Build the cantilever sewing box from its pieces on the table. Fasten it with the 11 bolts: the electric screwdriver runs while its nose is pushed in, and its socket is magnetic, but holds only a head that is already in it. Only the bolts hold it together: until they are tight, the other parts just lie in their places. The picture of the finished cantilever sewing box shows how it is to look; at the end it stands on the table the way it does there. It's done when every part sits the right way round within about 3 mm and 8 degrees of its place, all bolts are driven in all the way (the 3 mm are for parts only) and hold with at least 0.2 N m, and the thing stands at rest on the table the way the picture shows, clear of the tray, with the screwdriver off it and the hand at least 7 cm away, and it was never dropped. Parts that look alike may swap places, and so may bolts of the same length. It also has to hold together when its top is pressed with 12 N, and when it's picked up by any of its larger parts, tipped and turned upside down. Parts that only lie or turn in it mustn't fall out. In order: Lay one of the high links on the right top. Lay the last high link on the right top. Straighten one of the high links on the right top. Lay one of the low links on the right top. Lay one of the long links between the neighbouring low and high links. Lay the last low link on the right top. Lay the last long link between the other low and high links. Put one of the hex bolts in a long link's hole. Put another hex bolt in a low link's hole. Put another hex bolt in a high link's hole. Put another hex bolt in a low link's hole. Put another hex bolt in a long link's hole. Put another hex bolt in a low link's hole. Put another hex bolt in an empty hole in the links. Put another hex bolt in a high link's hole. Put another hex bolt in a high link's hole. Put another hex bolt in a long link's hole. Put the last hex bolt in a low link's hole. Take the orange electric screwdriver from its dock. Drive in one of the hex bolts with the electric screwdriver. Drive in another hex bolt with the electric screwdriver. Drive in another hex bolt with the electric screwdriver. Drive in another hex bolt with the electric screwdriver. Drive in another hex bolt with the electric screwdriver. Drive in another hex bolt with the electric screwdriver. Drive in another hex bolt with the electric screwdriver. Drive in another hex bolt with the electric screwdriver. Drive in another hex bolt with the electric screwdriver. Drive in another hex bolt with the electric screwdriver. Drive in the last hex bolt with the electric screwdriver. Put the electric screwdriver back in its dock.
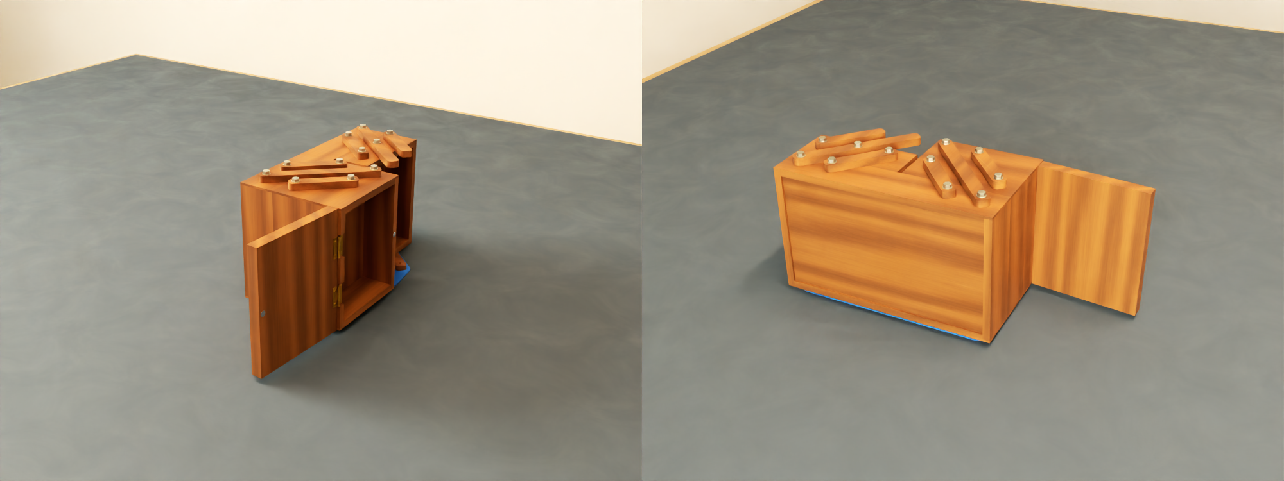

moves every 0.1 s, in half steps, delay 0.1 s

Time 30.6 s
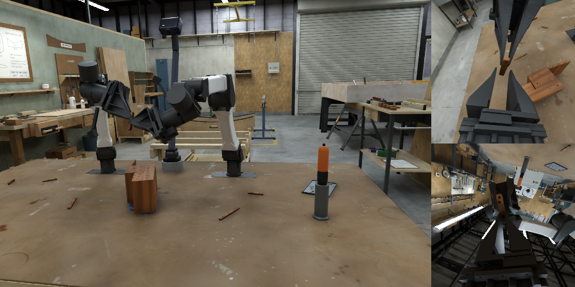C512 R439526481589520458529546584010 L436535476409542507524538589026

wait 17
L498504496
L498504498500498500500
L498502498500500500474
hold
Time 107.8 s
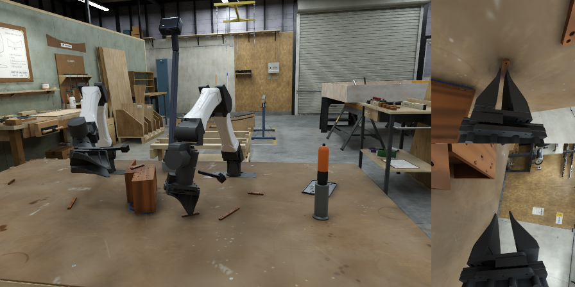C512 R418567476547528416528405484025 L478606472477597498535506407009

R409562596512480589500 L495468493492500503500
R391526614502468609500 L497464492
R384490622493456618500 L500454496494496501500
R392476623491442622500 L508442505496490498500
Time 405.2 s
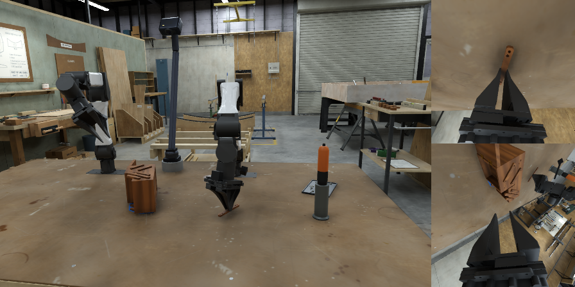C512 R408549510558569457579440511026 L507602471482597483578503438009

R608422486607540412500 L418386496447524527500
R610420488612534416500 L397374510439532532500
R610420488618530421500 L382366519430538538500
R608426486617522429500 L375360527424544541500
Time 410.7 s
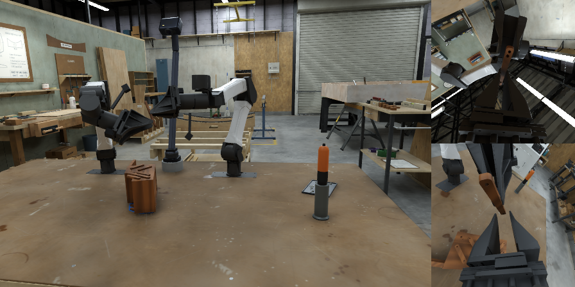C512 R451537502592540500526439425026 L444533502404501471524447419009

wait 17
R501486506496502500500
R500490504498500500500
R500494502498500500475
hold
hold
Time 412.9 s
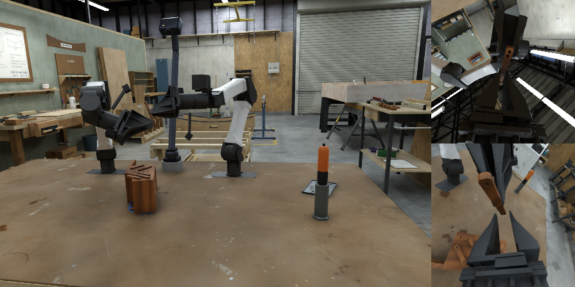C512 R451537502592540500526439425010 L444532502404501471524447419009

hold
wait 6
L492476501495502506515
hold
hold
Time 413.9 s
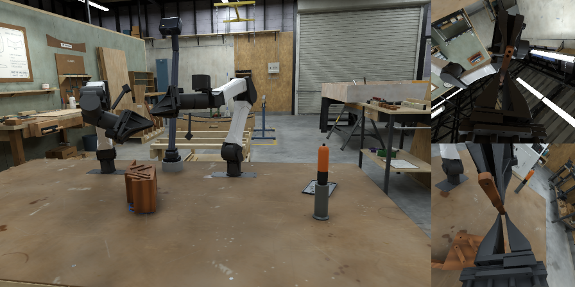C512 R451537502592540500526439425009 L444532502404500471524447419024

hold
hold
hold
L494480501
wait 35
L503490508500504502500
L518506518506508501500
L537516534512512499500
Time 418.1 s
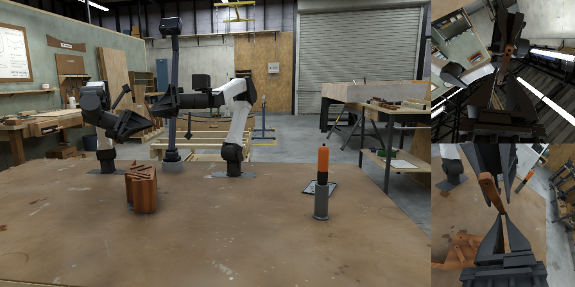C512 R451537502592540500526439425009 L444532502404500471524446419024

L555522551518520498500
R490492501498504504500 L581524556524518496500
R472490497495510514500 L600518547532512497500
R450498493493520529500 L609518518541498494500
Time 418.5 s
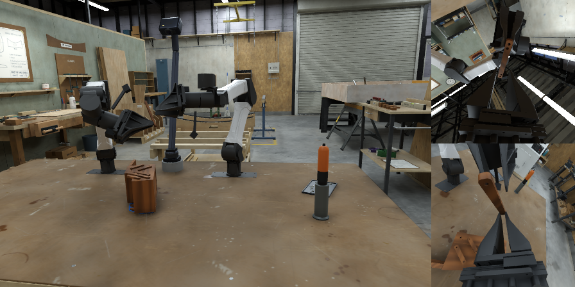C512 R451537502592540500526439425009 L452531505403500474522448418024

R430514492491532549500 L604526486551484489500
R416522494488538567500 L576530461564478482500
R415530506484538581500 L535526449570482476500
R420546513483532595500 L499530446575486471500
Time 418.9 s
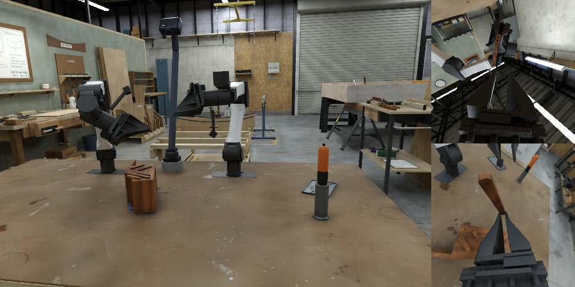C512 R444542500583555491528445422009 L467532501406510466528462412024

R427574511488526605500 L477548444580490463500
R427588505490520612500 L464568450580492455500
R429586505487514615500 L460584460581494447500
R428582499483508617500 L462598472578496439500
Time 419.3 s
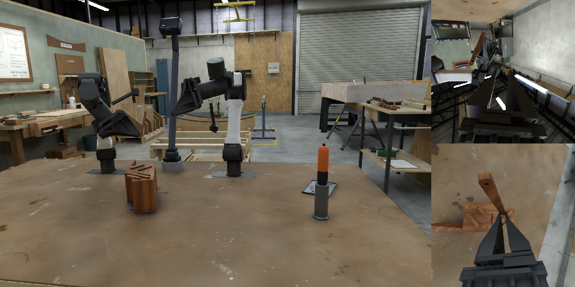C512 R437547501553581477539452421009 L462533491410531470527487405024

R427580489479504617500 L469608487575498433500
R432570480473502616500 L471612489566504434500
R443554465462500611500 L469616487554508437500
R457548462458494605500 L470616479541510448500
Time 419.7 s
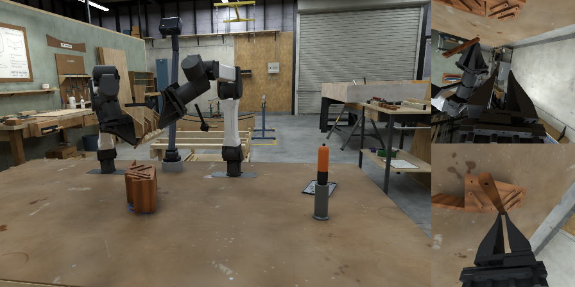C512 R432556500512594467556466424009 L454544484421559484526510404024

R469556471459490599500 L471610469530510459500
R475552486464488587500 L479592464519508474500
R480536498465488573500 L492568459511504487500
R484528504471490558500 L501542464
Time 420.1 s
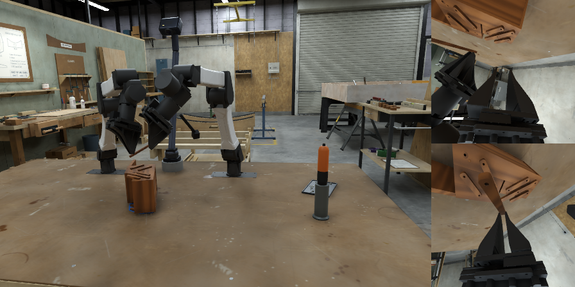C512 R431562499477585453571481432009 L448558479432573497525520405024

R488512503474490540500 L506522474
R490498499478492524500
R492490497481494514500
R492484497 L505506492500500500500
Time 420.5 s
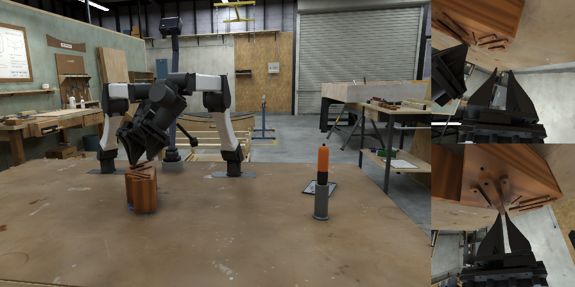C512 R430571501463576447577494436009 L448561476433574498525521405024

R494482495487496505500
R498482498
hold
hold
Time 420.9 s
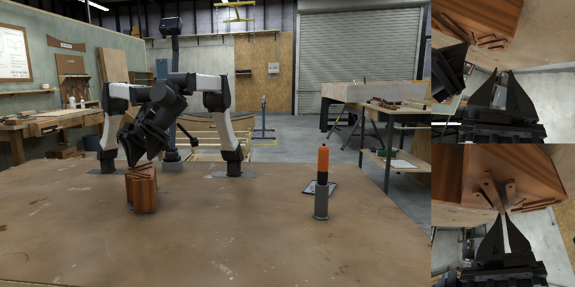C512 R429571501461574445578494437009 L448561476432574498525521405024

hold
hold
R498480500
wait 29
R496486500494498501500
R492496501498500504500
R490502501499500506500
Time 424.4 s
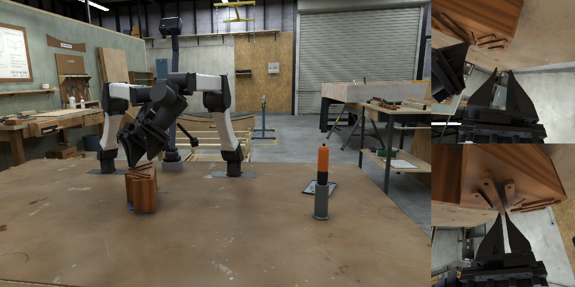C512 R429571501461574445578494437009 L448561476432574498525521405024

R490500501
R490508501501500508500
R490522499503500510500
R494528497505500511500
R498528498505500509500
R504530496506500505500
R514530497506502499500
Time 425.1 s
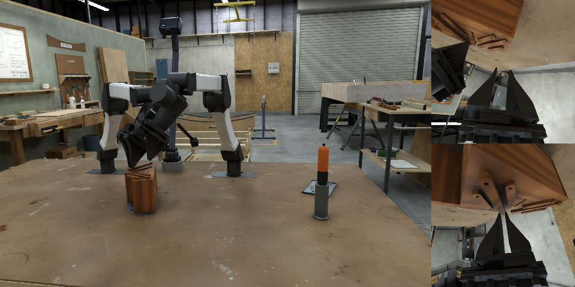C512 R429573501460574446578496437009 L448561476432574498525521405024

R516526496503502494500
R513522489498504498500
R509520487498502500500
R507520485498498504500
R513522487500496502500
R523526490504494496500
R529528491505496490500
R531528489503500486500
R530526485499502488500
R522520476493504493500
R517516471490502497500
R515516469490500501500
R512520477496498504500
R507526493502500504500
R506532503508500505500
R507536509512498503500
R507534509
R504528504510498503500
R504526502508500503500
hold
R504526500
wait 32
R506526503506500503515
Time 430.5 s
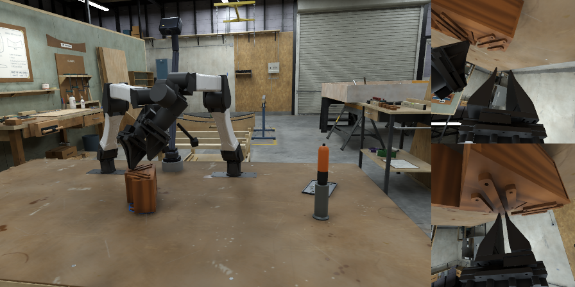C512 R429574501459574446578497437009 L448561476432574498525521405024

R506526503506500503511
hold
hold
hold
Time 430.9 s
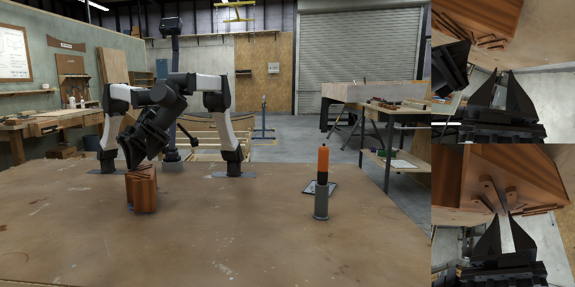C512 R429574501459574446578497437020 L448561476432574498525521405024

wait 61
R504508502502500500500 L509504493498498500500
R502478500496500496500 L529498489494488499500
R500456500491500491500 L557498491492476497489
R500450502489500489500 L594508503495464493500
R497452506495498491500 L625508518499452490500
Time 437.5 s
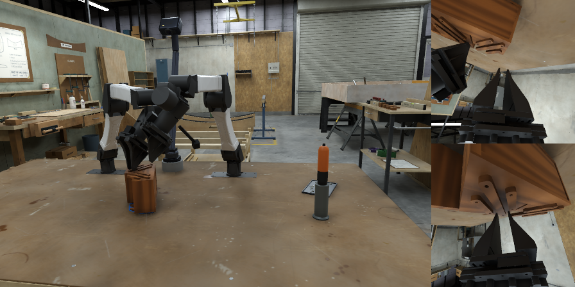C512 R429574501459574446578497437020 L453565476434575496530522407013

R493468511508490497500 L644504525501446488500
R493472515520478498500 L652506530503440486500
R503446510521458490500 L654516532506436482500
R499424506522438482500 L653528536510432481500
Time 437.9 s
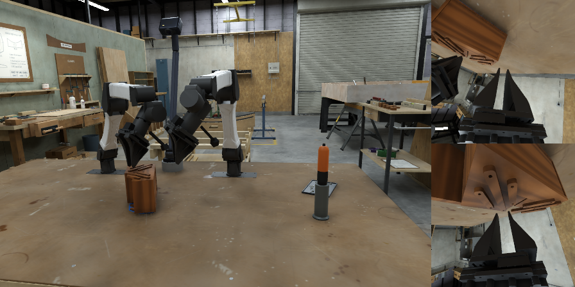C512 R428570501464577447582499443020 L476568482442580482556522420013

R477424506522416480500 L655534539514428481500
R451426511520398478520 L655534539514426481500
R420442521512382481500 L657534541516422481500
R401464529503370488500 L657534543516418481500
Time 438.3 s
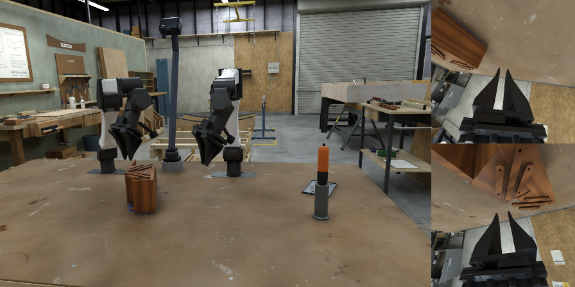C512 R418562504489584448596496474020 L498574489457586473580523445013

R395480530490362495500 L657534543516416481500
R397484533476362498500 L659536543516414481500
R396480537464376501500 L659536541518412482500
R396476541458398502500 L657540541518412482500
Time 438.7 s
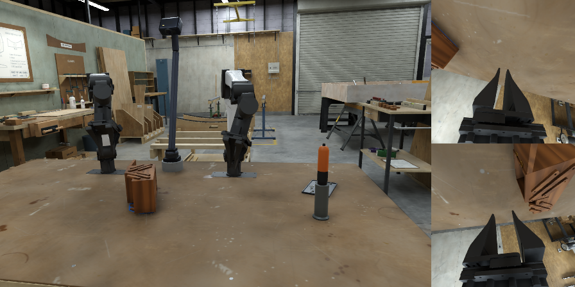C512 R401563510513584448598495517040 L517578494473591468595520476013

R402476541457426504500 L655546543522412484500
R416478536463450505500 L653548542522412484500
R438484522471468505500 L657540537519412486500
R459490512480480504500 L660536531517412486500
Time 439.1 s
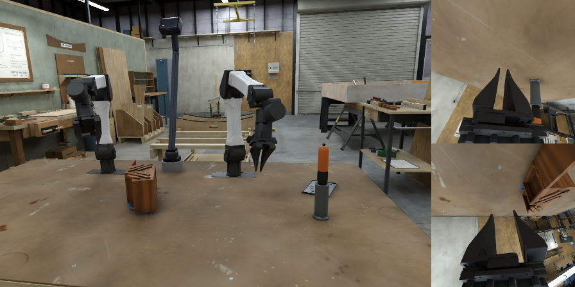C512 R386560517525576440591502540040 L538583500491595469597514517013

R480494502 L660540533519414488500
L660536533517418488500
L662530533515422487500
L664528531513426489500
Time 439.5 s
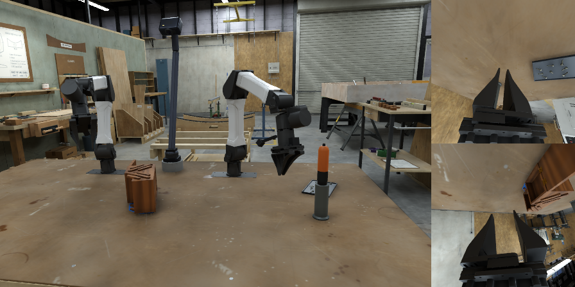C512 R383559517526574439590505544040 L559589507504598479584508553013

L660530531511432489500
L648532532511440493500
R500498500 L626532532511450495500
L602526530510460497500
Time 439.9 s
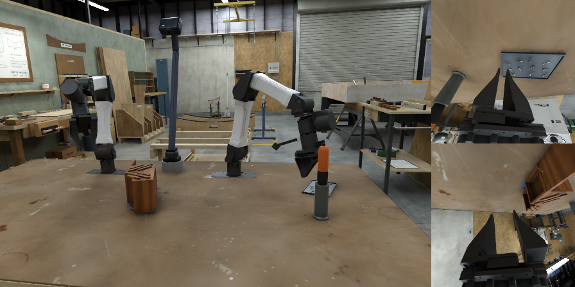C512 R383559517527574439589505545040 L579593512512599487565502576013

L580522522508468499500
L561516516506476499500
L545514510504482498500
L531510509
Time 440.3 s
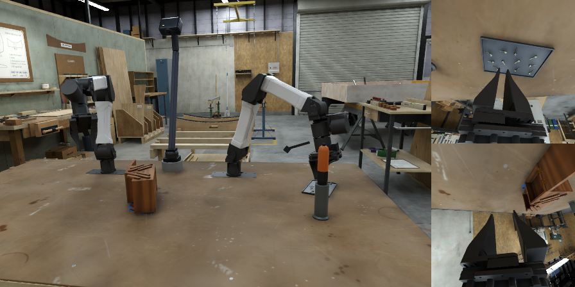C512 R383559517527574439589505545040 L589596515514599491555500583013

L524508506504490500500
L520506504
hold
hold
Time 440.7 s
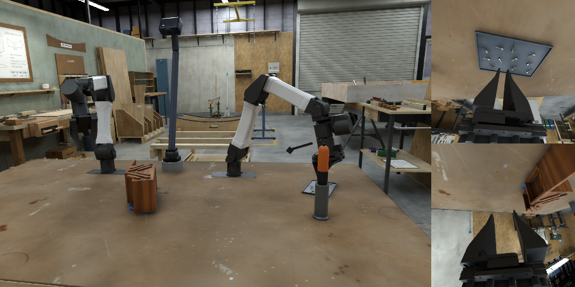C512 R383559517527574439589505545040 L591596515514599492554499584013

hold
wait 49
L495510514507490511500
L473518530513486529500
L469526535519484538500
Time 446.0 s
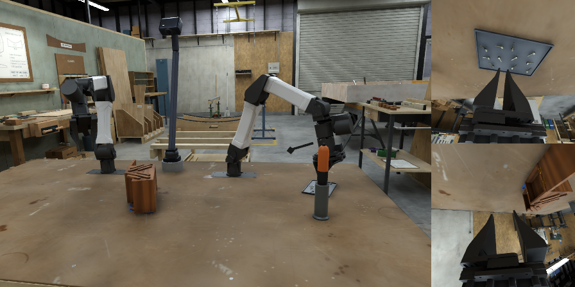C512 R383559517527574439589505545040 L591596515513599492553500585013

L475534536519484538500
L479538528515486532500
L484538519
L487532511505492514500
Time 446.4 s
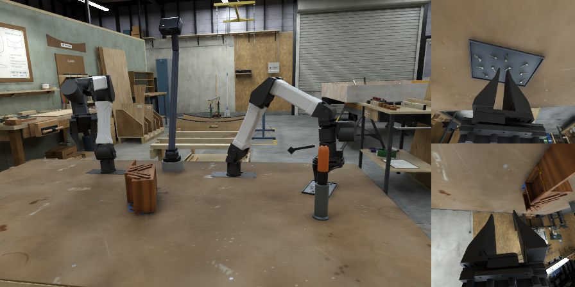C512 R383559517527574439589505545040 L588602520498600501548500588013

L491526505
L492522503501494508500
hold
hold
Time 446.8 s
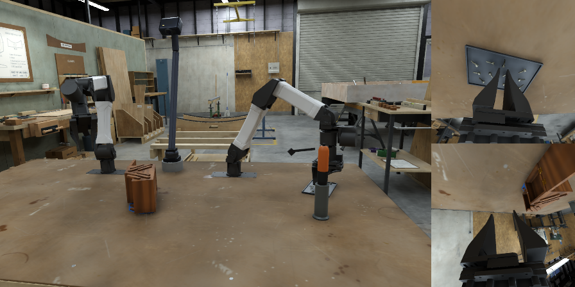C512 R383559517527574439589505545040 L588602521497600502548500588013

hold
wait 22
L494518503501496506500
L494520503503498506500
L494522503503500506500
